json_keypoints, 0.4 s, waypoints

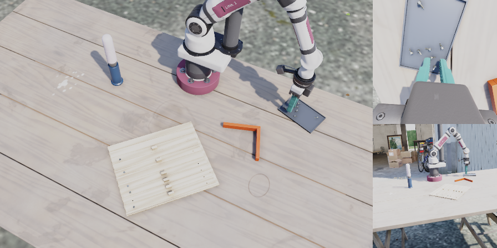R -11 374 32, 1 -1 -100, 99 -16 1, 17. Camera 862 392 1091, -49 -25 -83, -46 89 0
{"arm": {"points": [-12.5, 375.2, 152.5, -29.2, 377.3, 32.2, 7.5, 371.4, 32.7]}}

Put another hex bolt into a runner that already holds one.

{"arm": {"points": [-15.2, 374.7, 139.2, -33.2, 378.0, 19.2, 3.5, 372.2, 19.3]}}
